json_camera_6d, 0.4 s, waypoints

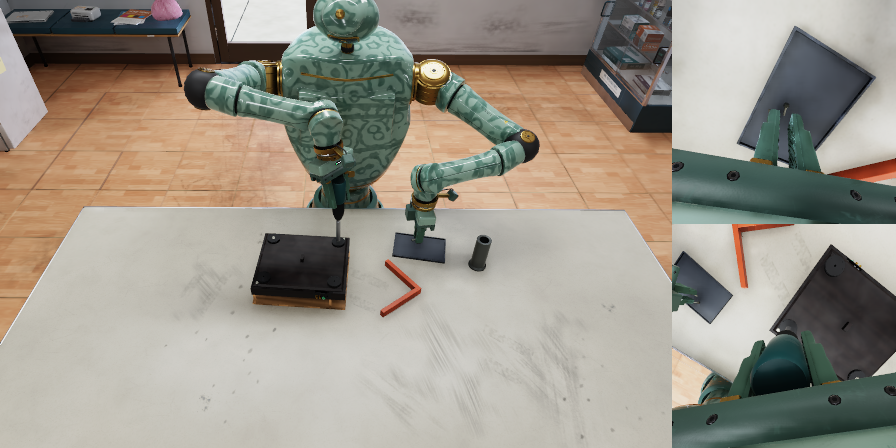R 8 -62 1199, 18 83 52, -72 47 -51, 37. L 237 36 1376, 0 73 68, 8 68 -73, 11. Base. Camera 991, 0 -74 -68
{"right": {"position": [0.008, -0.062, 1.199], "rotation": [0.675, 0.284, -0.681, -0.717, 0.472, -0.513], "gripper": 0.037}, "left": {"position": [0.237, 0.036, 1.376], "rotation": [0.997, -0.052, 0.056, 0.076, 0.680, -0.729], "gripper": 0.011}, "base": [0.000, 0.000, 0.000]}

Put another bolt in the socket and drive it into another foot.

{"right": {"position": [0.008, -0.059, 1.202], "rotation": [0.675, 0.288, -0.680, -0.717, 0.475, -0.511], "gripper": 0.027}, "left": {"position": [0.237, 0.036, 1.375], "rotation": [0.997, -0.052, 0.056, 0.076, 0.680, -0.729], "gripper": 0.011}, "base": [0.000, 0.000, 0.000]}
